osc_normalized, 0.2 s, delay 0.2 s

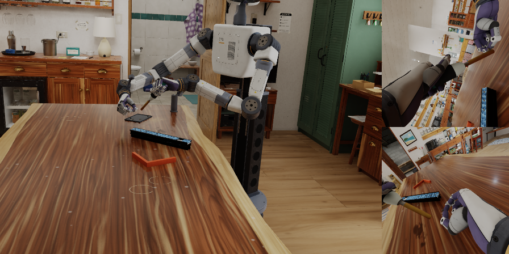R 622 -148 79, -22 82 -52, 97 26 0, 0, tips 18 41 106, 20 53 107, 7 45 62, -10 43 56, -22 42 51. L 609 -8 187, 81 21 -54, -53 64 -55, 0, tips 67 -95 78, 21 -32 80, 6 -26 65, -11 -25 57, -27 -27 51. Base. Camera 1687 1488 574, -64 -72 -28, -76 65 5

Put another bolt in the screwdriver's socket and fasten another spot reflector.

[0.004, 0.001, -0.062, -0.013, -0.003, -0.001, 1.00, 0.000, 0.000, 0.000, 0.000, 0.000, 0.000, 0.000, 0.000, 0.000, 0.000, 0.000, 0.000, 0.000, 0.000, 0.000, 0.031, -0.027, -0.038, 0.000, 0.000, 0.000, 1.00, 0.000, 0.000, 0.000, 0.000, 0.000, 0.000, 0.000, 0.000, 0.000, 0.000, 0.000, 0.000, 0.000, 0.000, 0.000, 0.000, 0.000, 0.000]
